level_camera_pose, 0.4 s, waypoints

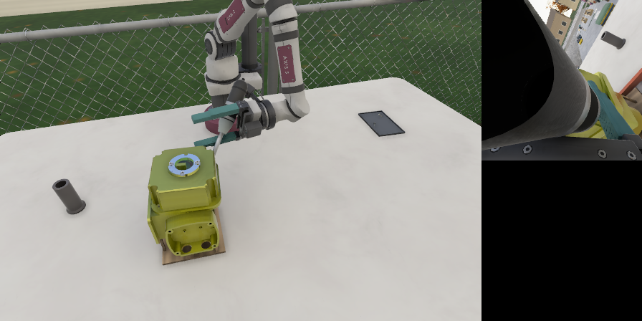R -104 335 485, -92 0 -39, -12 95 28, 80. Camera 561, -2 65 76, 100 4 0
R474584371408500461488595528080

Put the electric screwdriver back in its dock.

hold
